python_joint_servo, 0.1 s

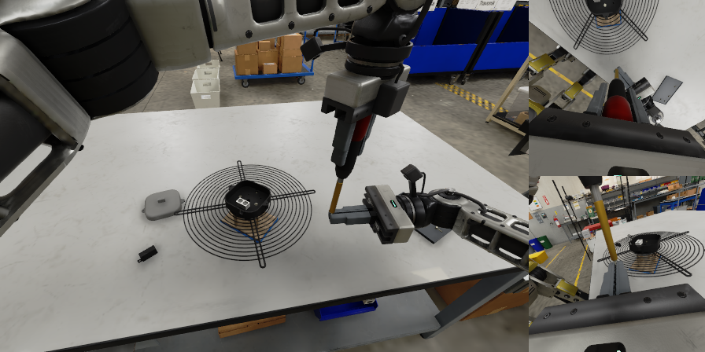R joints 39 57 -58 89 -26 62 -101, 424 -142 885, -1 99 -11, 100 1 0, 2. L joints 109 -13 -89 58 -73 97 111, 425 -131 1040, 1 0 -100, 62 -79 0, 35. Torso joints 358. Base. Head 0 40. Camera 125 0 1241, 77 0 -64, 0 -100 0
right.servo_j([0.686, 0.993, -1.015, 1.559, -0.451, 1.074, -1.767])
right.gripper.move(0.002)
left.servo_j([1.910, -0.229, -1.550, 1.012, -1.267, 1.692, 1.930])
left.gripper.move(0.035)
torso.move(0.358)
base.move(0.000, 0.000, 0.000)
head.move(0.000, 0.697)

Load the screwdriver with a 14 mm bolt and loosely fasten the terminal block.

right.servo_j([0.680, 0.998, -1.013, 1.571, -0.448, 1.067, -1.768])
right.gripper.move(0.000)
left.servo_j([1.898, -0.232, -1.532, 1.009, -1.286, 1.702, 1.661])
left.gripper.move(0.025)
head.move(-0.002, 0.697)
